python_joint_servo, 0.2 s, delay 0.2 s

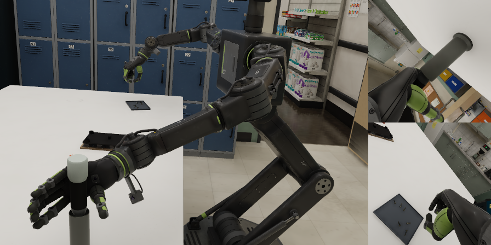R joints 34 97 -48 92 116 -43 -34, 414 -522 106, 0 0 -100, 94 34 0, 1, tips 18 35 106, 18 59 108, 7 44 75, -10 40 66, -21 39 60. L joints 75 60 -100 56 -6 -39 18, 610 696 137, 17 98 -7, -96 18 19, 96, tips 15 12 123, 21 -105 124, 4 -106 125, -13 -107 122, -28 -104 102. Torso joints 348. Base. Camera 552 1269 507, -22 -92 -31, -98 20 7
right.servo_j([0.591, 1.693, -0.846, 1.609, 2.020, -0.745, -0.599])
right.gripper.move(0.001)
right.move_thumb(0.018, 0.035, 0.106)
right.move_index(0.018, 0.059, 0.108)
right.move_middle(0.007, 0.044, 0.075)
right.move_ring(-0.010, 0.040, 0.066)
right.move_little(-0.021, 0.039, 0.060)
left.servo_j([1.308, 1.045, -1.737, 0.974, -0.112, -0.677, 0.314])
left.gripper.move(0.096)
left.move_thumb(0.015, 0.012, 0.123)
left.move_index(0.021, -0.105, 0.124)
left.move_middle(0.004, -0.106, 0.125)
left.move_ring(-0.013, -0.107, 0.122)
left.move_little(-0.028, -0.104, 0.102)
torso.move(0.348)
base.move(0.000, 0.000, 0.000)

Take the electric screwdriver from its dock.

right.move_thumb(0.017, 0.035, 0.106)
right.move_index(0.018, 0.058, 0.108)
right.move_middle(0.006, 0.044, 0.075)
left.servo_j([1.306, 1.045, -1.736, 0.970, -0.116, -0.675, 0.317])
left.gripper.move(0.060)
left.move_thumb(0.023, -0.010, 0.127)
left.move_index(0.021, -0.062, 0.121)
left.move_middle(0.004, -0.083, 0.123)
left.move_ring(-0.013, -0.094, 0.124)
left.move_little(-0.027, -0.100, 0.104)
